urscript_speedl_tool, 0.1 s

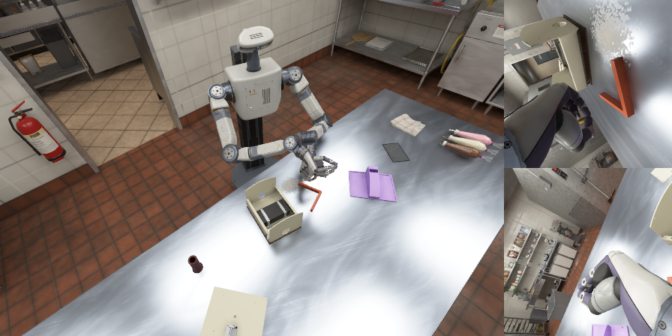R 301 810 692, 97 -1 -23, -22 26 -94, 0, tips 17 31 122, 22 42 123, 5 41 122, -10 39 75, -21 37 73. L 253 979 760, 53 45 -72, 84 -18 51, 0, tips 18 -39 106, 19 -52 108, 7 -44 70, -9 -41 62, -21 -40 56. Base. Camera 1075, -5 75 66, 100 7 0

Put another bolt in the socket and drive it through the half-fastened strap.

speedl(in_tool([0.007, 0.008, -0.006, 0.00, 0.00, 0.00]), a=5) # right
rq_move(255) # right
set_thumb([0.000, 0.000, 0.000]) # right
set_index([0.000, 0.000, 0.000]) # right
set_middle([0.000, 0.000, 0.000]) # right
set_ring([0.000, 0.000, 0.000]) # right
set_little([0.000, 0.000, 0.000]) # right
speedl(in_tool([0.000, 0.000, 0.000, 0.00, 0.00, 0.00]), a=5) # left
rq_move(255) # left
set_thumb([0.000, 0.000, 0.000]) # left
set_index([0.000, 0.000, 0.000]) # left
set_middle([0.000, 0.000, 0.000]) # left
set_ring([0.000, 0.000, 0.000]) # left
set_little([0.000, 0.000, 0.000]) # left
set_base([0.000, 0.000, 0.00])
